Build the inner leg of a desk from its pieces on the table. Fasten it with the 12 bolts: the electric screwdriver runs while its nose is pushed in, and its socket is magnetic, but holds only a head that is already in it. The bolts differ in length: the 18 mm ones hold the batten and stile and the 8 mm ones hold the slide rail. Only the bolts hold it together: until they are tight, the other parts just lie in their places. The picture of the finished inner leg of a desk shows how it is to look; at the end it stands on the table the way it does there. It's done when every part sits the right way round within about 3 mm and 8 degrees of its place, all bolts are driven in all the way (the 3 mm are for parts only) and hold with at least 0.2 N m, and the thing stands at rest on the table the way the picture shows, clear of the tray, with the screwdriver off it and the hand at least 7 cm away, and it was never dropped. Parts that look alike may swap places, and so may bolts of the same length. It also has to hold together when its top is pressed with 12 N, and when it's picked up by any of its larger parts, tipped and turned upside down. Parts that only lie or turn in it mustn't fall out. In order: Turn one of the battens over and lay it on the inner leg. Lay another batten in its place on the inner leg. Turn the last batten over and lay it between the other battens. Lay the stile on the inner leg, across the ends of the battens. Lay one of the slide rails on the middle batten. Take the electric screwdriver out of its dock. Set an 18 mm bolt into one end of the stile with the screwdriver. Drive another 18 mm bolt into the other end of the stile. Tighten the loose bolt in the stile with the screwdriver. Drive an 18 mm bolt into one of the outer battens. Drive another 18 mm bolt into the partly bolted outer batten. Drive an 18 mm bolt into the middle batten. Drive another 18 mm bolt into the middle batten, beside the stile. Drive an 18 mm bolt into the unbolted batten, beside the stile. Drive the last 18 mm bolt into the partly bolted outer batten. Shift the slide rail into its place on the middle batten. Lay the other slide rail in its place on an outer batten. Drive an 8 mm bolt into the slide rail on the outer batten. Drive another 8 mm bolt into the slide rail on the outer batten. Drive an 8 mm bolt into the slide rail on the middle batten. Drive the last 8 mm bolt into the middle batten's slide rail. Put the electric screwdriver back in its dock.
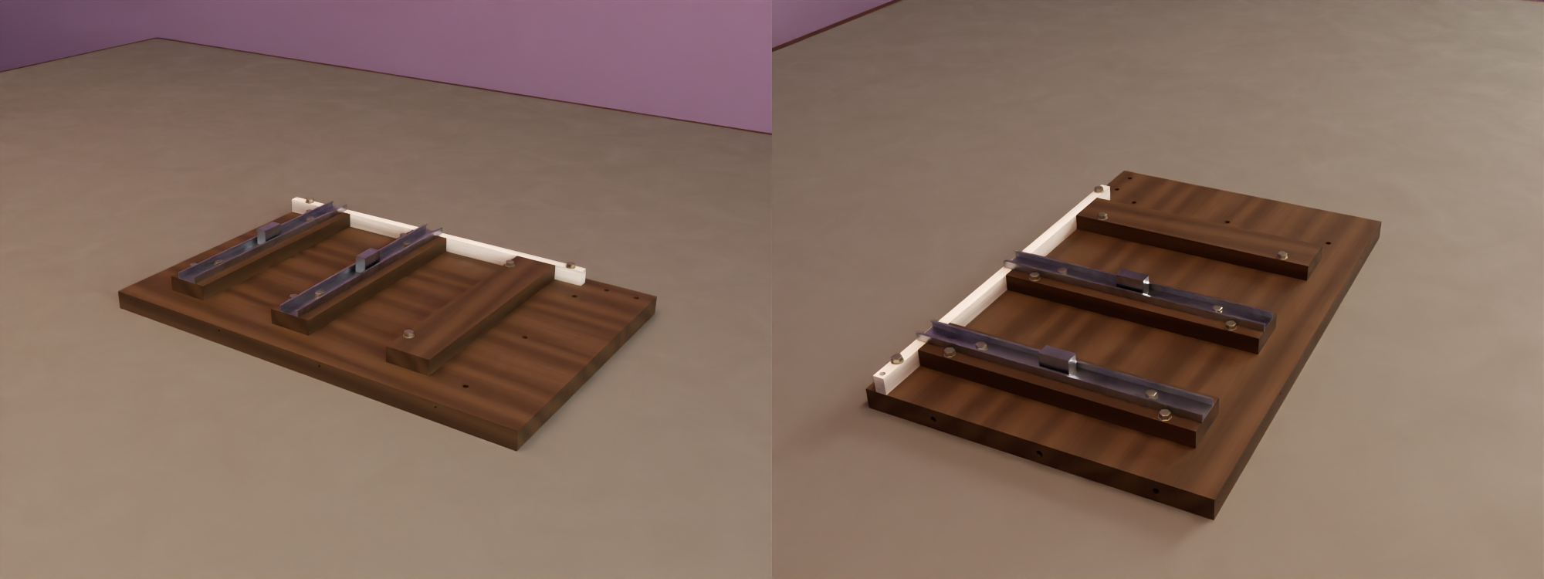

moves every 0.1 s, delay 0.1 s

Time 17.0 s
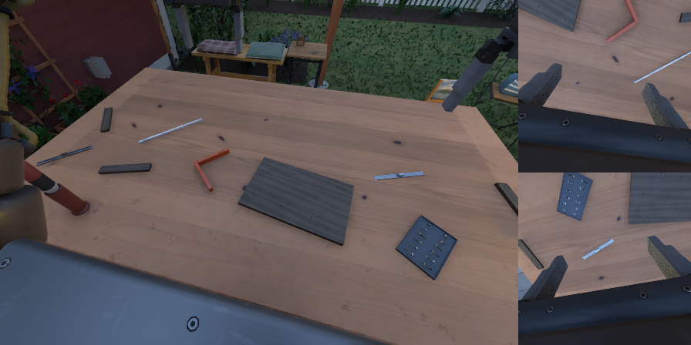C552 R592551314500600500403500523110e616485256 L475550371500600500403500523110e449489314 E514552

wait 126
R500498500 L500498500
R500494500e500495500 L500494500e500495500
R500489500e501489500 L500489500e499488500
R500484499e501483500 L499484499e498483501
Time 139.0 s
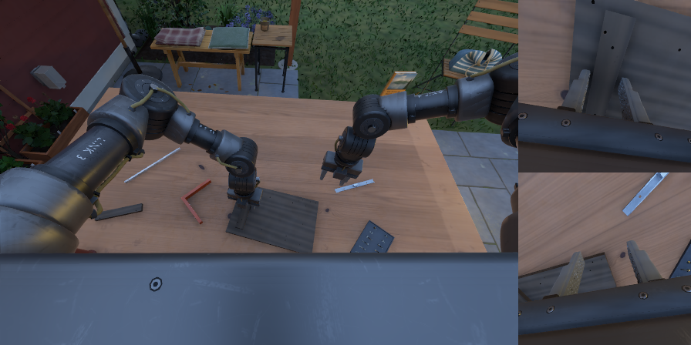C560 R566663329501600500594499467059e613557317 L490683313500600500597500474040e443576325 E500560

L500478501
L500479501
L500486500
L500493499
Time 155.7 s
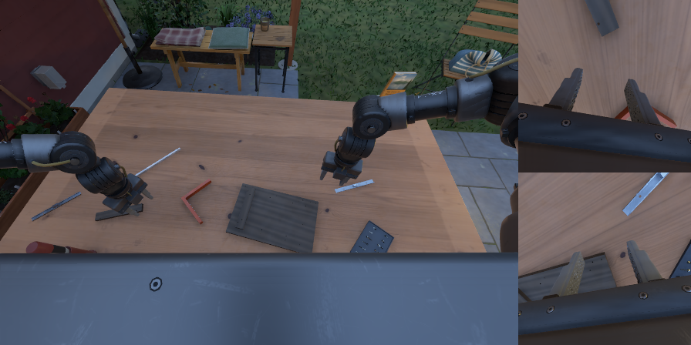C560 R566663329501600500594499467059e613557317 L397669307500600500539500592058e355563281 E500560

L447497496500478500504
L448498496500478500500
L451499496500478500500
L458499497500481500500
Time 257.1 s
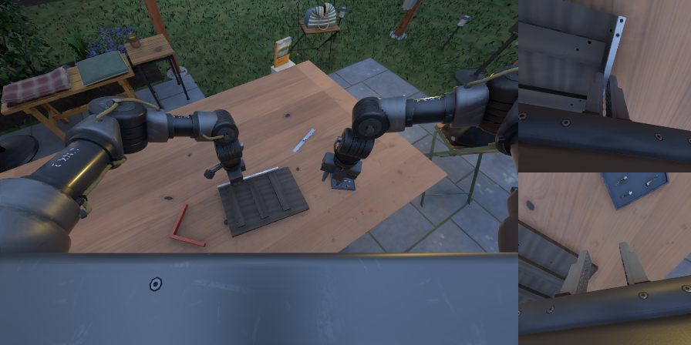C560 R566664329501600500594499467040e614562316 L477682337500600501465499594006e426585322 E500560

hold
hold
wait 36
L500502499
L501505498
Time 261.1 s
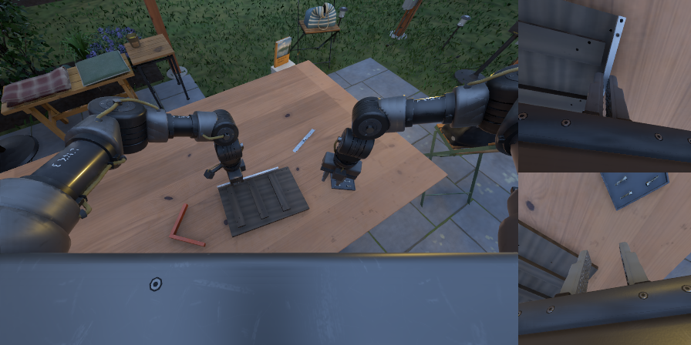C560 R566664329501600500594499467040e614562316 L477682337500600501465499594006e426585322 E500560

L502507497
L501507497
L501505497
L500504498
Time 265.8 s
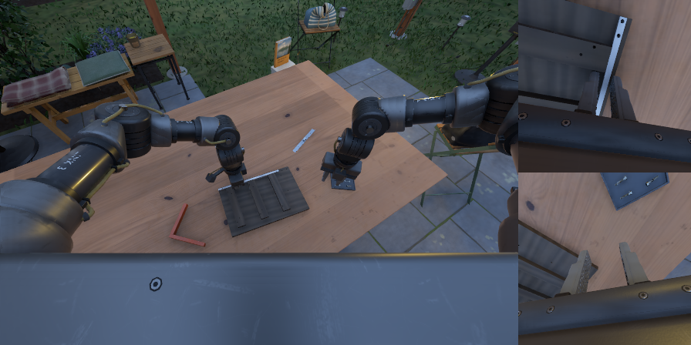C560 R566664329501600500594499467040e614562316 L478686336500600500465500594017e427588321 E500560

L500495500
L500490500
L500483500
L500478501
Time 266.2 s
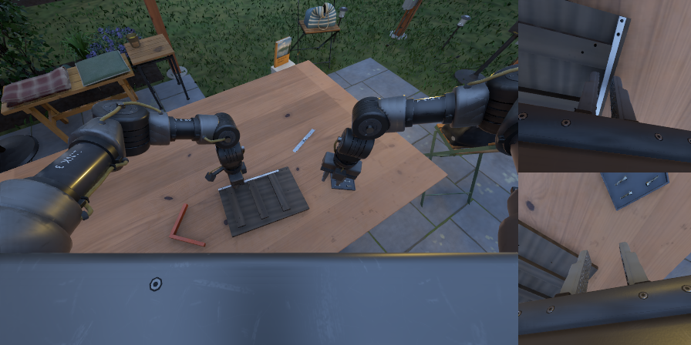C560 R566664329501600499594499467040e614562316 L478683336500600500465500594017e426587321 E500560

L500481500
L500487499
hold
L500498500
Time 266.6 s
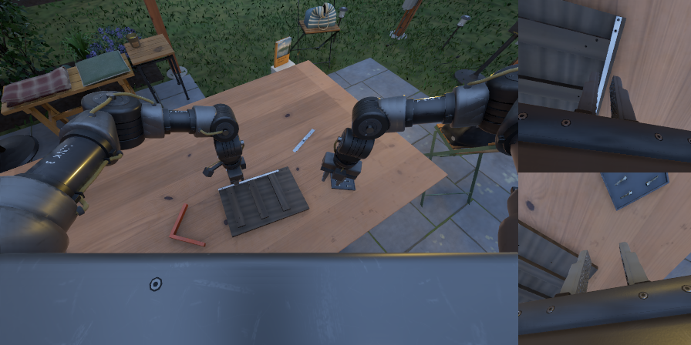C560 R566664329501600500594499467040e614562316 L478675336500600500465500594017e425582323 E500560

hold
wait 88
R499500500 L498500500 B500500506
R494500503500498500500 L494500499500499500500 B500500516
R487500507500497500500 L486500497500497500500 B500500528
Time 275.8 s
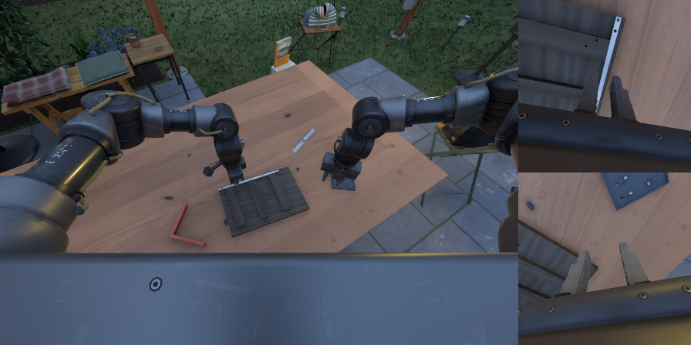C560 R565664329500600500594499467040e614562316 L477675336500600500465500594017e424582323 E500560

R481499510500496500500 L480500496500496499500 B500500539
R478499510500495500500 L478501495500495499500 B500500549
R479499509500495500500 L479501495500495500500 B500500558
R482500507500495500500 L482500494500496500500 B500500565
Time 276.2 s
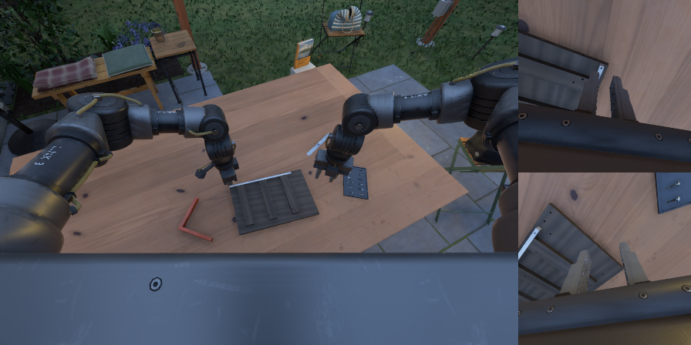C560 R559664333500600499596500472040e608562319 L471675334500600500460500592017e417582321 E500560

R485500507500496500500 L485499495500496500500 B500500571
R487499505500497500500 L487499496500497500500 B500500574
R490499504500498500500 L490500497500497500500 B500500577
R493500502 L493500497 B500500578
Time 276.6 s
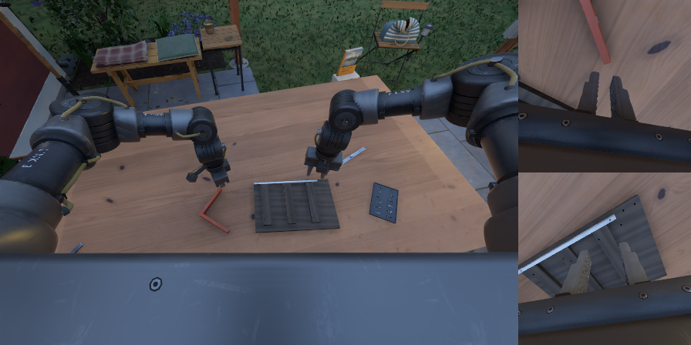C560 R552664336500600499598500478040e601563322 L464675332500600500455500589017e410582319 E500560

R496500501500499500500 Le497496500 B500500576
R500499500 B500500573
R504500498501501500500 L504499501 B500500568
R507500496 L507500501500502500500 B500500562
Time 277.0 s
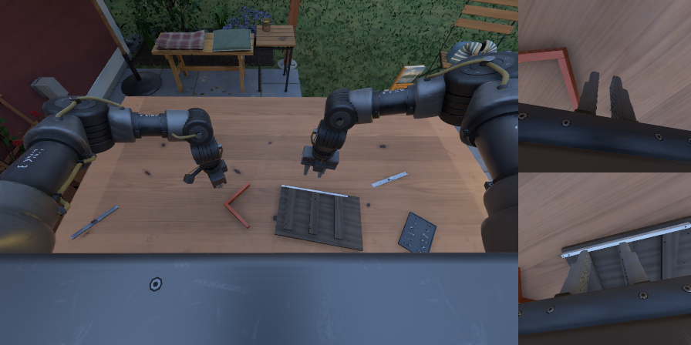C560 R550665337500600499598500480040e600563323 L462676332500600500453500588017e409582319 E500560

R510500495500502500500 L510500502 B500500555
R513500495500503500500 L512500504500503500500 B500500545
R516500493500504500500 L516499505500504500500 B500500534
R519500491500505500500 L519499505500504501500 B500500524
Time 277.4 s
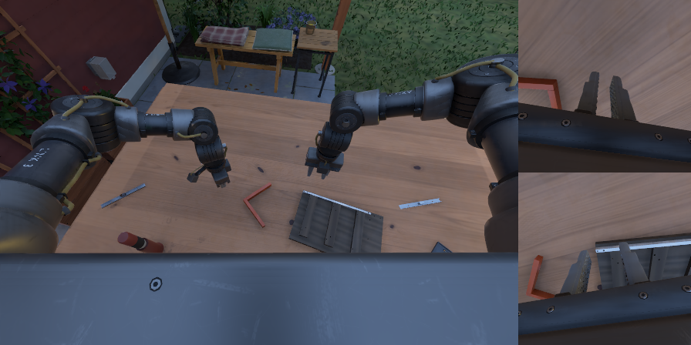C560 R554665335500600499597500476040e604563321 L466676333500600500456500590017e413582320 E500560

R520500490500505500500 L520499504500505501500 B500500513
R521500490500505500500e518497491 L520500504501505500500 B497500504
R518500491500504500500 L518500504501504500500 B487500500
R512500492500503500500 L513499501500503500500 B473500499
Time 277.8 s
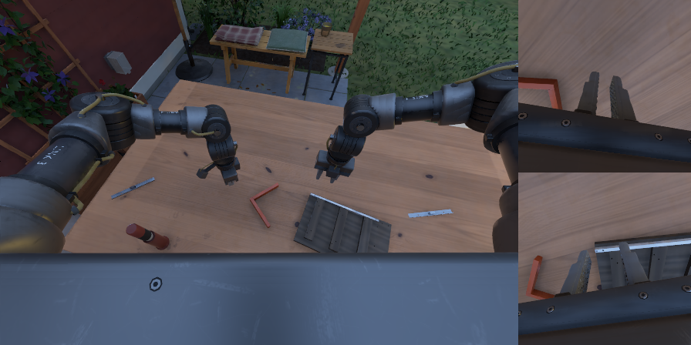C560 R562665331500600499595499469040e611562317 L474676335500600500462500593017e421582321 E500560

R506498492 L507498498 B459500500
R502496493 L503497496 B449500500
B443500501
B441500501
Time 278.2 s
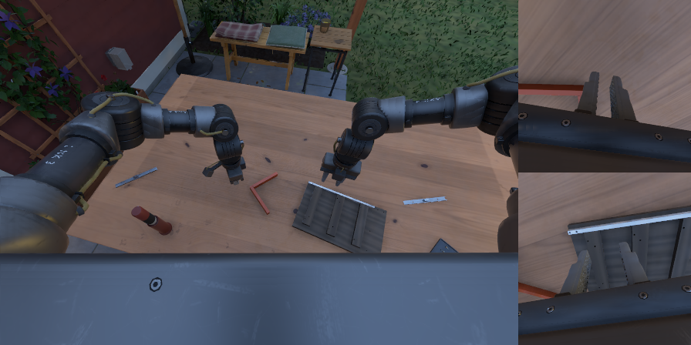C560 R566665329500600499594499467040e614562315 L478676335500600500465500594017e424582322 E500560

R500501501 B442500500
B447500500
B455500500
R500500501 B466500500
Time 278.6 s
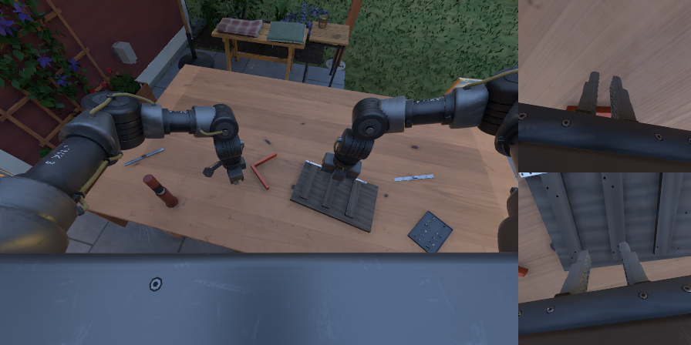C560 R566665329500600499594499467040e615562316 L478676336500600500465500594017e425582323 E500560

B480500500
B493500498
R503502503499501500500 L502503505499501500500 B500500491
R509502498499502500500 L509502505499503500500 B501500479
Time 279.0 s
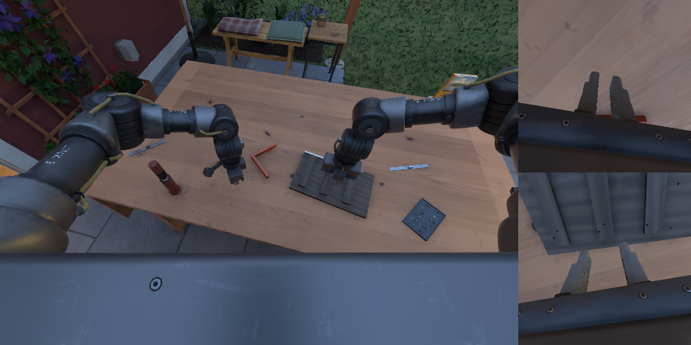C560 R566665330500600500594500467040e615562317 L478675336500600501465499594017e425582324 E500560

R516500490500504500500 L518499502500504500500 B501500465
R521499485501505501500 L523497500501505500500 B500500454
R522500485500506501500 L524498501501505500500 B500500444
R519501487500505500500 L521500502500505501500 B500500437
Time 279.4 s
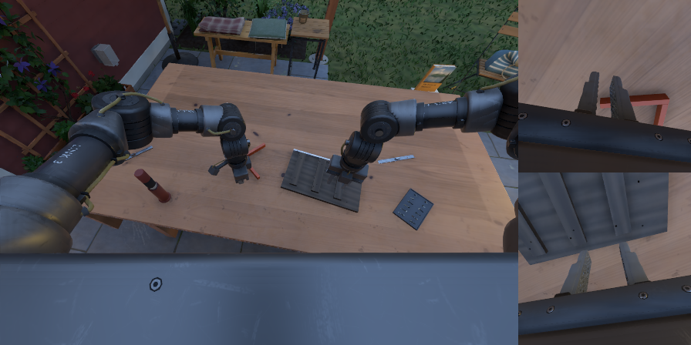C560 R572665326500600499592500462040e621562312 L484676337500600500470500595017e431582323 E500560

R515500490500504500500 L517501502500504500500 B500500431
R511500491500503500500 L513500502500503500500 B500500427
R509499492500503500500 L511499500500503500500 B500500424
R507499493 L508499499 B500500423
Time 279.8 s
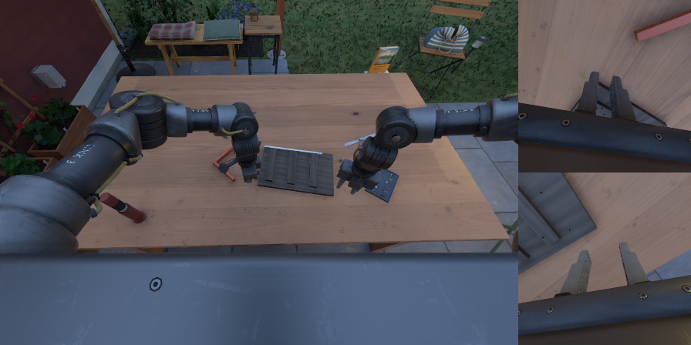C560 R578665321500600499590500456040e627562306 L491676337500600500476500597017e439582323 E500560

R503500497 B500500427
R498500501 L498500500 B500500431
R493499505500499499500 L492500500500499500500 B500500440
R489499507500497499500 L488500499500497500500 B500500447
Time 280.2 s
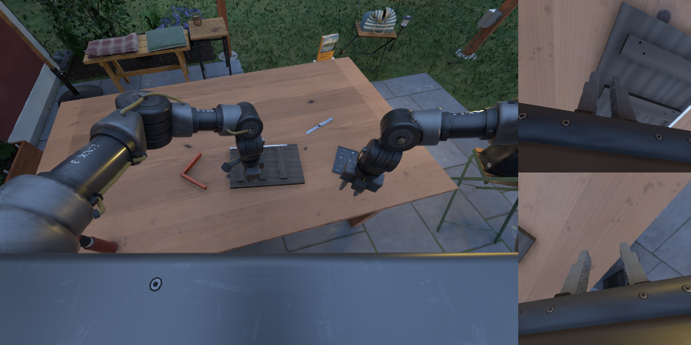C560 R579665320500600499589500455040e628562305 L493676338500600500478500597017e440582323 E500560

R486500509500496500500e487498511 L485500499501496500500 B500500458
R485500510500496500500 L482500499501496500500 B500500468
R482499512500496500500 L480500498500496499500 B500500481
R480499513500495500500 L477500497499495499500e477498500
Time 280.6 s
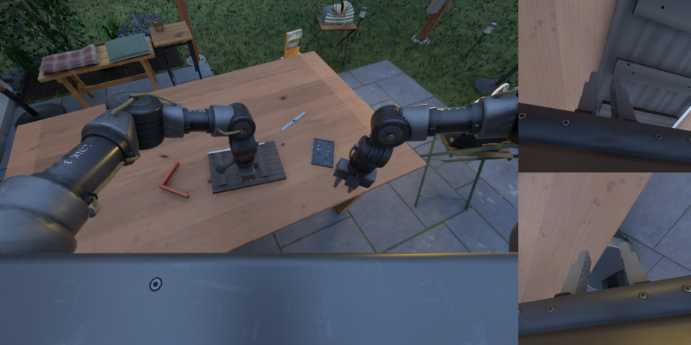C560 R574665324500600499591500459040e623562310 L487676337499600501473499596017e434583323 E500560

R479500512500495500500 L478500497500495500500
R483500509500496500500 L483500497500496500500
R490500506500497500500 L490500497
R497500502 L496500499500499500500
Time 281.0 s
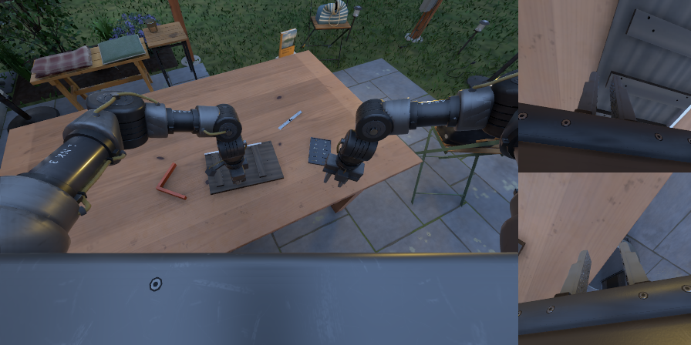C560 R567665328500600499594500465040e617563314 L479676336500600500466500594017e426582323 E500560

hold
R500500500
L499500500
hold
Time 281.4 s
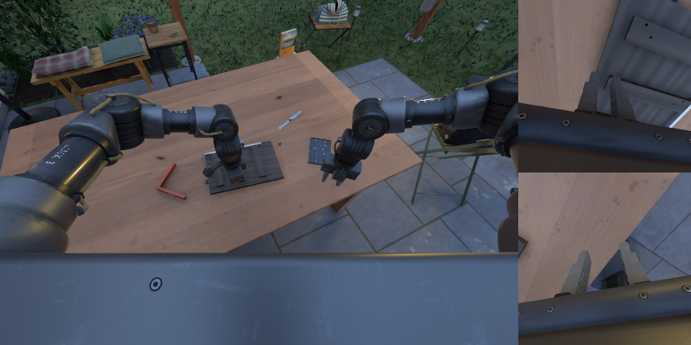C560 R566665329500600499594500467040e615563315 L478676336500600500466500594017e424582323 E500560

hold
hold
hold
hold
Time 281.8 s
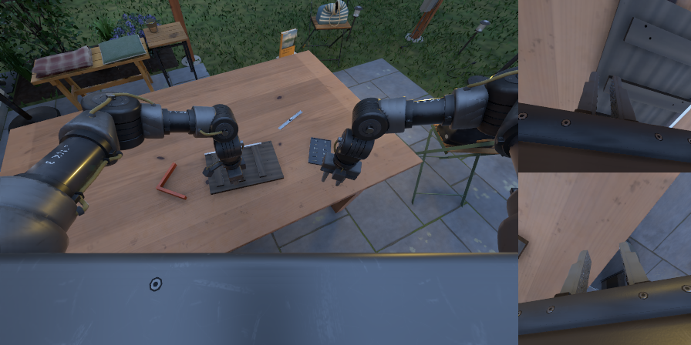C560 R566665329500600499594500467040e615563315 L478676336500600500466500594017e424582323 E500560

hold
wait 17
L495498498
L489495495500499500503
L478496491500497500500
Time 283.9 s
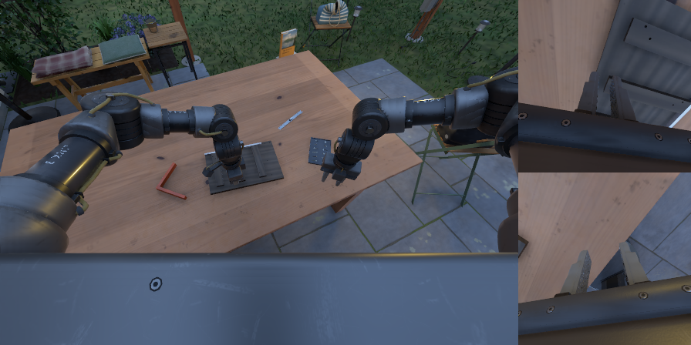C560 R566665329500600499594500467040e615563315 L477676335500600500466500594017e424582322 E500560

L468497487500495500505
L460498484500495500500
L455497482500495500503
L453498481500494500500
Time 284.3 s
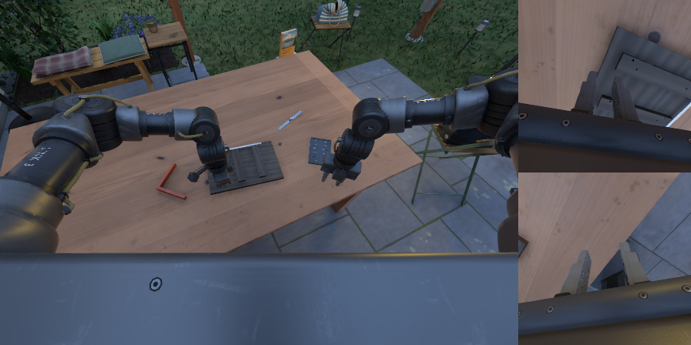C560 R566665329500600499594500467040e615563315 L464674330500600501460499592022e410582320 E500560

L454499481499494500500e455495482
L455500481499494500500
L455500481500494500505
L454500480500494500500
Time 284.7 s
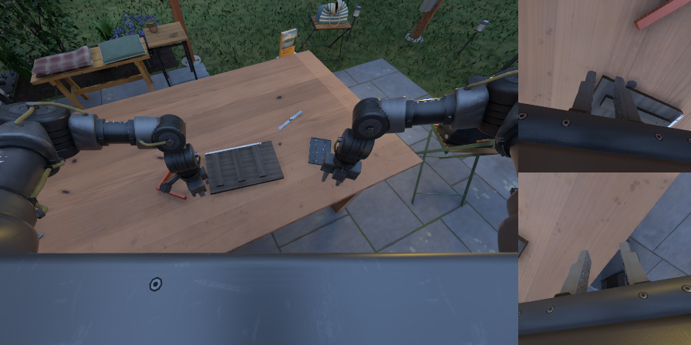C560 R566665329500600499594500467040e615563315 L445673322500600500452500588025e390580311 E500560

L453500480500494500500
L454500480499494500500
L455499479499494500505e463489467
L455498480500494500500
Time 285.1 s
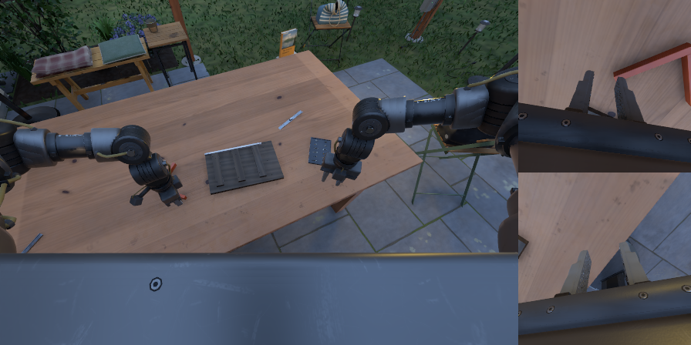C560 R566665329500600499594500467040e615563315 L425673313500600500444500583030e372578298 E500560

L455499481500494500500
L455499481500494500500
L455498481500494500505
L453498481500495500500
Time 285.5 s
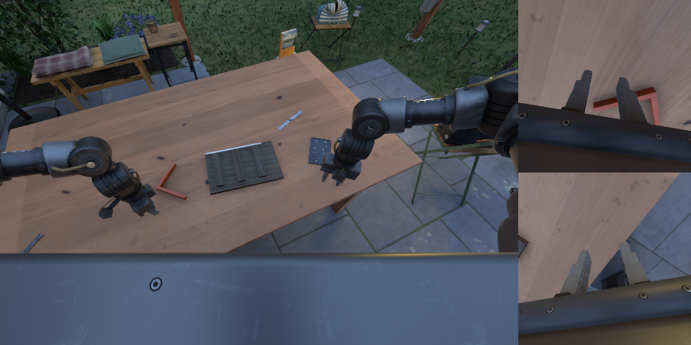C560 R566665329500600499594500467040e615563315 L405673305500600500437500578035e357573281 E500560

L452498481500495500500
L453499481500494500500
L455500481500494500505
L456499482500494501500
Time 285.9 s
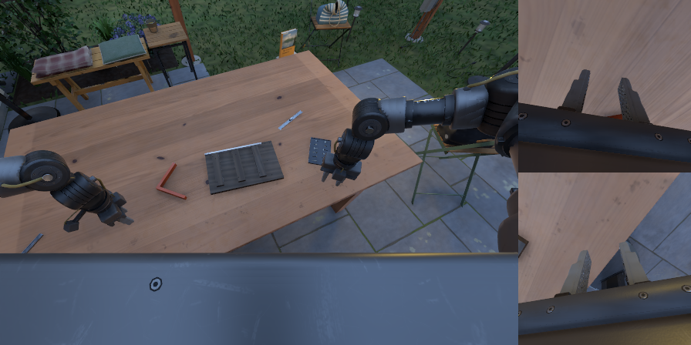C560 R566665329500600499594500467040e615563315 L385672296500600500431500572040e348568263 E500560

L456498482500494501500
L454498482500494500500
L453498481500494500505
L454498481500494500500
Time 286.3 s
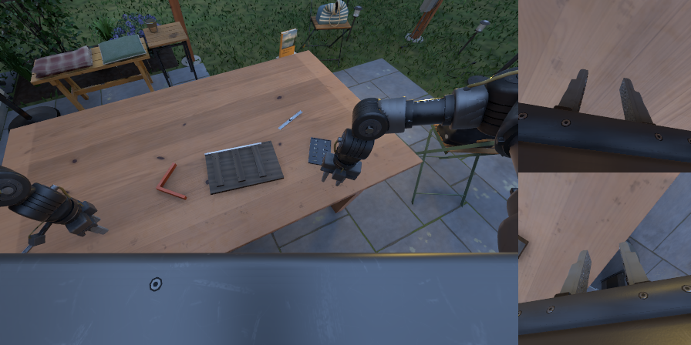C560 R566665329500600499594500467040e615563315 L365672288500600500425500566045e343562248 E500560

L453499481500494500500
L454499481500494500500
L455498482500494500505
L454498480500494501500
